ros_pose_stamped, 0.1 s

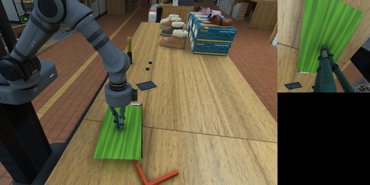R 555 -82 74, 0 0 -100, -39 -92 0, 9. Base. Camera 698 -591 610, -11 82 -57, 99 14 2
pose: {position: {x: 0.5555, y: -0.0818, z: 0.0741}, orientation: {x: 0.980, y: -0.198, z: -0.001, w: 0.002}}
gripper: {position: 0.0094}
base: {forward: 0.0000, left: 0.0000, turn_left: 0.000}

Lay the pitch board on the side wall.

pose: {position: {x: 0.5558, y: -0.0828, z: 0.0739}, orientation: {x: 0.980, y: -0.198, z: -0.001, w: 0.000}}
gripper: {position: 0.0000}
base: {forward: -0.0001, left: 0.0311, turn_left: 0.000}
